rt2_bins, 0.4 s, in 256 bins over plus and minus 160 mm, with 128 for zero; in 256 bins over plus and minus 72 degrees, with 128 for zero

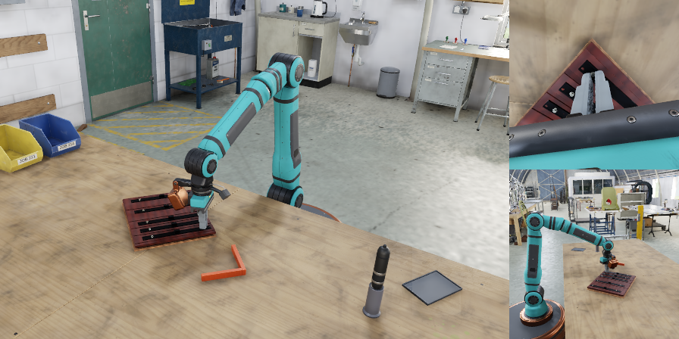R 655 0 38, -1 3 -100, 93 36 1, 6. Base. Camera 1671 808 858, -77 -47 -43, -54 84 5

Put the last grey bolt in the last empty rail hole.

0 123 129 127 128 128 55 241 128 128 128
